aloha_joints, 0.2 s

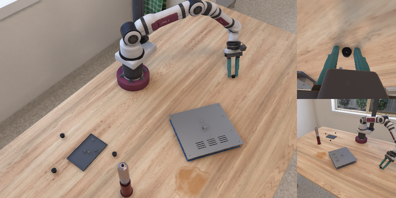R joints -55 67 62 -56 70 -83, 397 348 16, 39 -33 -86, 64 76 0, 29. Camera 638 -694 986, -39 50 -77, 78 62 1
[-0.957, 1.175, 1.080, -0.976, 1.221, -1.450, 0.36]

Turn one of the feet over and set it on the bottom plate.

[-0.936, 1.154, 1.102, -0.923, 1.181, -1.481, 0.37]
